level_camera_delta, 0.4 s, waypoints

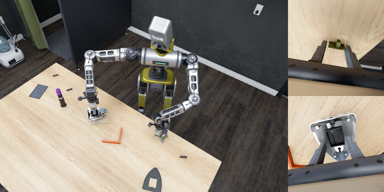R -311 1352 986, -2 100 2, -28 -2 96, 53. L 227 1444 806, 34 90 -26, 62 0 79, 47. Base. Camera 2222, 4 76 64, 100 -5 0

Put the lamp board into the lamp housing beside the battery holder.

R500501500499500500500 L500500500500500500499 B500500500
